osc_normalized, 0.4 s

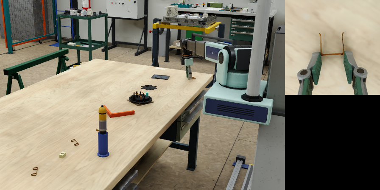R 461 -620 782, -12 -9 -99, -53 85 -1, 36. Base. Camera -197 1681 1488, 38 -86 -34, -91 -41 2

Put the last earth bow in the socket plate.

[0.058, 0.369, 0.237, 0.161, -0.242, 0.084, 0.37, 0.000, 0.000, 0.000]
